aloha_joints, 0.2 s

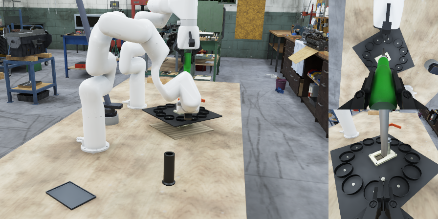R joints -6 12 9 133 65 71 -142, 436 -117 138, -19 86 -46, 98 21 -1, 2. L joints 32 13 19 76 -5 91 -23, 425 -59 377, 1 0 -100, -95 -30 -1, 34. Camera 630 -1581 596, -19 94 -29, 98 21 2
[0.552, 0.235, 0.330, 1.333, -0.086, 1.587, -0.394, 0.38, -0.104, 0.217, 0.159, 2.318, 1.130, 1.245, -2.484, 0.02]

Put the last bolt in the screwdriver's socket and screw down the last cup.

[0.552, 0.235, 0.330, 1.329, -0.086, 1.589, -0.394, 0.00, -0.070, 0.232, 0.191, 2.327, 1.188, 1.190, -2.500, 0.00]
